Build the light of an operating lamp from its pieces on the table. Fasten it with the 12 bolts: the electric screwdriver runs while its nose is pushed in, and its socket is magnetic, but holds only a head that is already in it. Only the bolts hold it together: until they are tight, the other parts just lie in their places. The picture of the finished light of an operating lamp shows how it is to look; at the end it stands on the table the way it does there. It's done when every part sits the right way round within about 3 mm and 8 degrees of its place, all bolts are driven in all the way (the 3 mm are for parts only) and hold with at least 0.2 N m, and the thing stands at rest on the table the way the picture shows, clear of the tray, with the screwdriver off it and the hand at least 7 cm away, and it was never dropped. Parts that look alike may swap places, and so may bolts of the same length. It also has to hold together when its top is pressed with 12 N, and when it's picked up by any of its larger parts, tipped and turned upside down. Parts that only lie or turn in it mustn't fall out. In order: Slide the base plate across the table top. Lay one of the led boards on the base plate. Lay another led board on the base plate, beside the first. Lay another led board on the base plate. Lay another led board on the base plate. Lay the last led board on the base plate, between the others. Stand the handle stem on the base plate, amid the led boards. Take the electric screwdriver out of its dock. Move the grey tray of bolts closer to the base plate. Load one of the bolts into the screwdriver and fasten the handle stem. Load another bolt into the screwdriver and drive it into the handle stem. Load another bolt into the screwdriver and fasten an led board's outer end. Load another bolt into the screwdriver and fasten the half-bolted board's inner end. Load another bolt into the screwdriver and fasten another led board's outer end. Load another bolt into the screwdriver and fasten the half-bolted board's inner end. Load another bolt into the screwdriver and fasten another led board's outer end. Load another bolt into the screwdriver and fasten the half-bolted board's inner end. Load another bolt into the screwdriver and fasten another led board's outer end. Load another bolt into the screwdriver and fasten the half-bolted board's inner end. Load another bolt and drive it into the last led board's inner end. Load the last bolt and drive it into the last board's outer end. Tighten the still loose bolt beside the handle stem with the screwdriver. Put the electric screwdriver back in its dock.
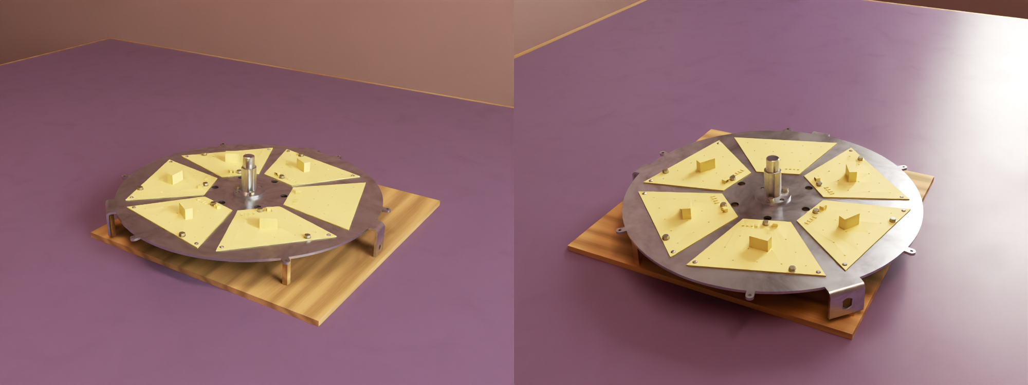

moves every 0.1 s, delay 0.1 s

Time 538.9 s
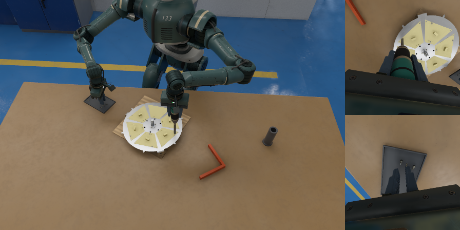C553 R405788486500600500482500402014e380736558 L501745433500600501402500519036e571702456

hold
hold
hold
hold
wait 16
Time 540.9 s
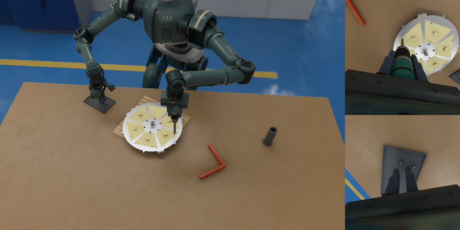C553 R405788486500600500482500402014e380736558 L501745433500600501402500519036e571702456

hold
hold
hold
hold
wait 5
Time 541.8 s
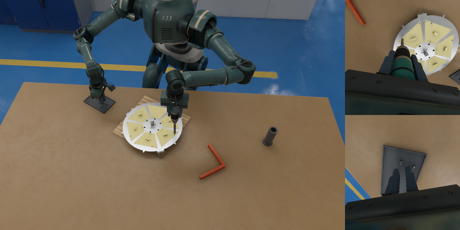C553 R405788486500600500482500402014e380736558 L501745433500600501402500519036e571702456

hold
hold
hold
hold
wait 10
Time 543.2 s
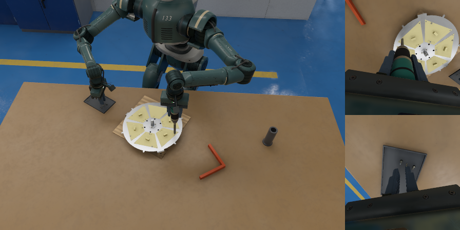C553 R405788486500600500482500402014e380736558 L501745433500600501402500519036e571702456

hold
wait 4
R501500500
R503501500
R505502499
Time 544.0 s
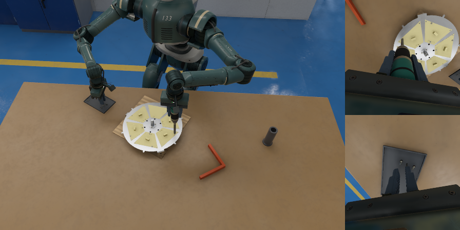C553 R406789486500600500482500402014e380737557 L500745433500600501402500519036e571702456

R506502499
R506502499
R506502499
R505502499500499500500
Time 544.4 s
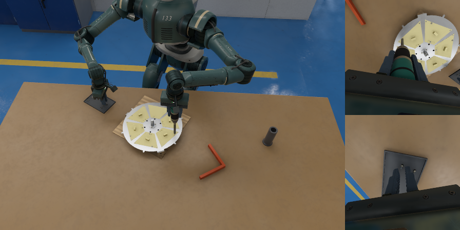C553 R408790485500600500482500402014e381737556 L501745433500600501402500519036e571702456

R505502499
R505502500
R505502500
R504502499
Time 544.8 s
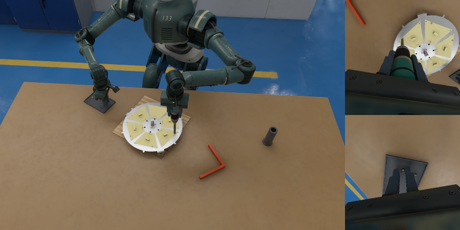C553 R410790485500600500482500402014e382738555 L500745433500600501402500519036e571702456

R503503499
R501505500
R500505501
R500504501
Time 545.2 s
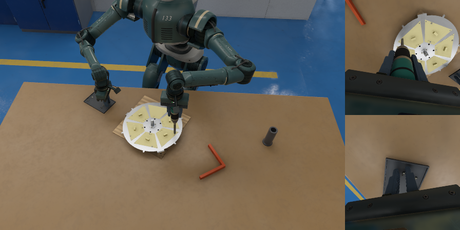C553 R411792485500600500482500402014e382739555 L500745433500600501402500519036e571702456

hold
R500501500
hold
hold
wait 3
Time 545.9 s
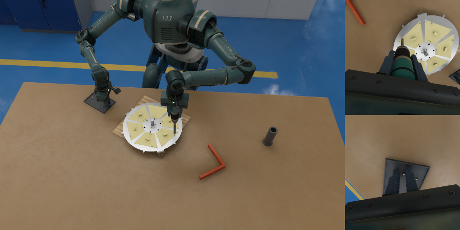C553 R411793485500600500482500402014e382739555 L501745433500600501402500519036e571702456

hold
R500500500500500500486
hold
hold
hold
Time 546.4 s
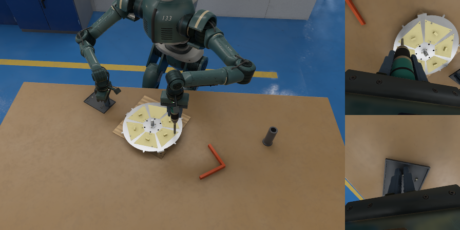C553 R411793485500600500482500402006e382739555 L501745433500600501402500519036e571702456

hold
R499500500
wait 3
R500498500
R500494501500502500500
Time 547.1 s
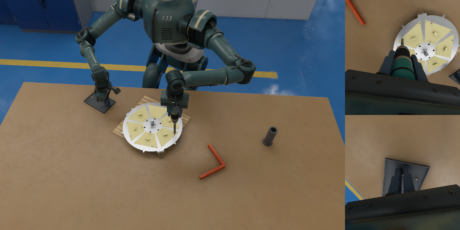C553 R411793485500600500482500402006e382739555 L501745433500600501402500519036e571702456

R500493502500513500500e501503503
R500496504500528500500
R501501505500534500500
R501503504500532500500
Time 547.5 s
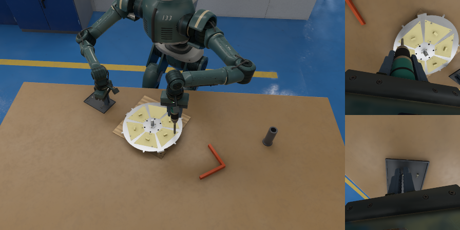C553 R411791486500600500457500410006e383741557 L500745433500600501402500519036e571702456

R501504503500521500500
R500505502500509500514
R499505501500502500508
hold
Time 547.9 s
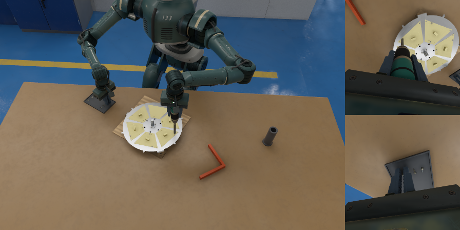C553 R411793488500600500435500424010e383743558 L501745433500600501402500519036e571702456

hold
hold
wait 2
R500498500
R500495500500500500495
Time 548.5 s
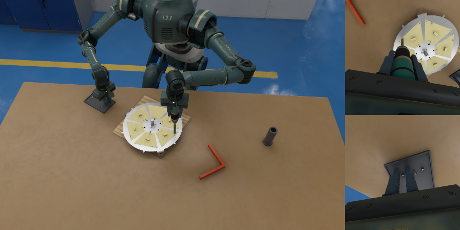C553 R411793488500600500435500424014e383742558 L501745433500600501402500519036e571702456

R497491503499505500500
R492489508500513500500
R490491511500517500500
R491495511500517500500
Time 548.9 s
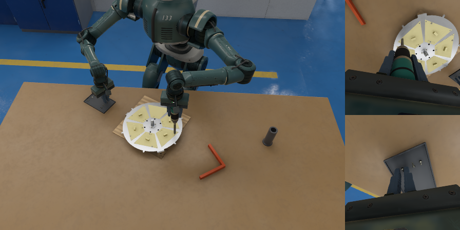C553 R408789491500600499424500435008e381742561 L500745433500600501402500519036e571702456

R494498507500512500500
hold
R500500501
hold
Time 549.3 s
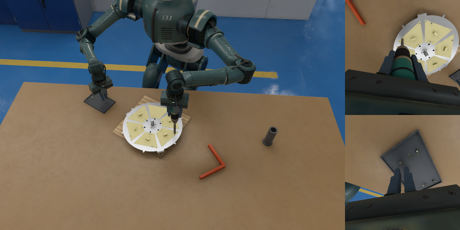C553 R406788493500600499418500443008e380742563 L501745433500600501402500519036e571702456

hold
hold
hold
hold
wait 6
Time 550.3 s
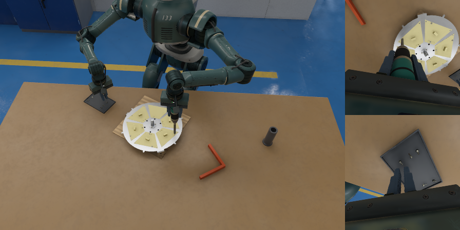C553 R406788493500600499418500443008e380742563 L500745433500600501402500519036e571702456

hold
hold
hold
hold
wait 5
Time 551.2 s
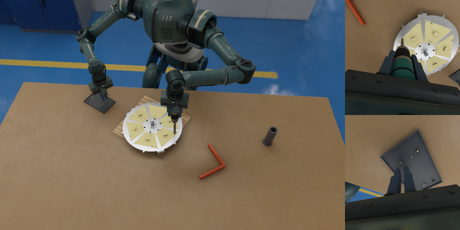C553 R406788493500600499418500443008e380742563 L501745433500600501402500519036e571702456

hold
hold
hold
hold
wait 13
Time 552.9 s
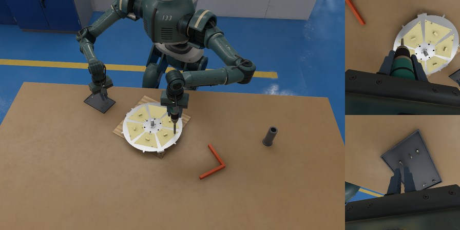C553 R406788493500600499418500443008e380742563 L501745433500600501402500519036e571702456

hold
hold
hold
hold
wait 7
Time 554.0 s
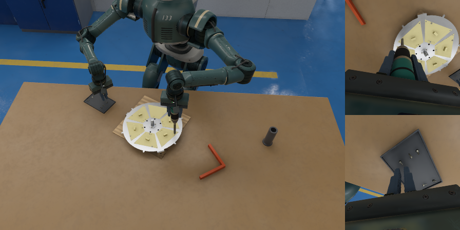C553 R406788493500600499418500443008e380742563 L501745433500600501402500519036e571702456

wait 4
R500501499500496500500
R500503498500490500500 L500499500
R501505498500487500500 L499500499
R501506498500486500500
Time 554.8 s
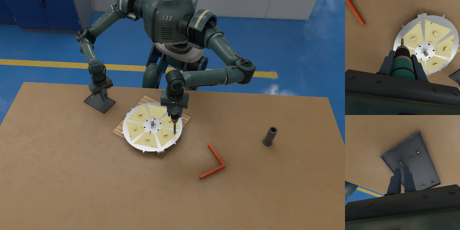C553 R406789492500600499424500435008e380742562 L500745433500600501402500519036e571702456

R500505498500489500500 L499500500
R500504499500494500500 L500500500
R500504499 L500501500
R500505500 L500502500
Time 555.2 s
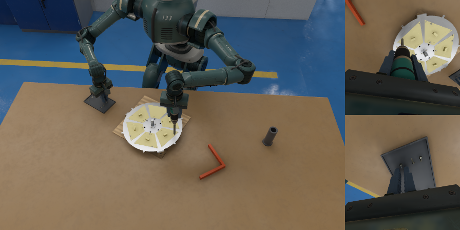C553 R407791491500600499433500426008e381741562 L500746433500600501402500519036e571702455

R500504500 L499502500
R500499500 L500499500
hold
hold
